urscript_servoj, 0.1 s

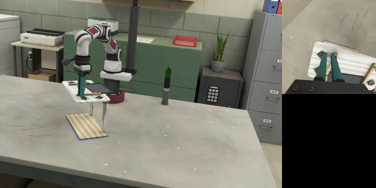R joints -1 53 42 -32 102 -169, 540 6 207, 0 -1 -100, -67 -74 1, 12. Camera 1778 473 669, -94 -15 -32, -19 98 9
servoj([-0.0125, 0.9291, 0.7334, -0.5567, 1.7852, -2.9462])
rq_move(218)

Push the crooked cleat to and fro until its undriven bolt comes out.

servoj([-0.0118, 0.9283, 0.7367, -0.5547, 1.7820, -2.9462])
rq_move(164)
